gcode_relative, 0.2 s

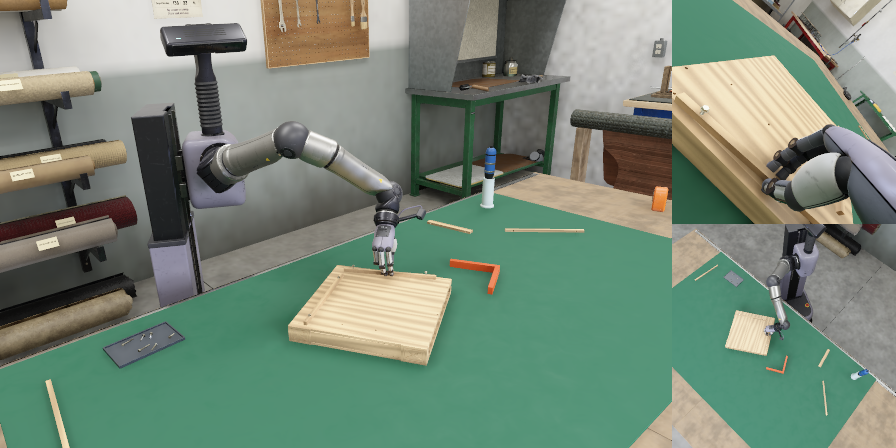R 478 -431 51, 3 -11 -99, -48 -87 8, 5, tips 13 30 105, 20 47 105, 5 48 105, -8 34 52. Base. Camera 187 -1597 654, 13 92 -37, 99 -15 -4

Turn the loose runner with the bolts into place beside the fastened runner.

G91 G1 X0.0 Y0.0 Z0.0 A0.0 B0.0 C0.0 S0.0
M100 (ring) 0.0 1.0 -0.1
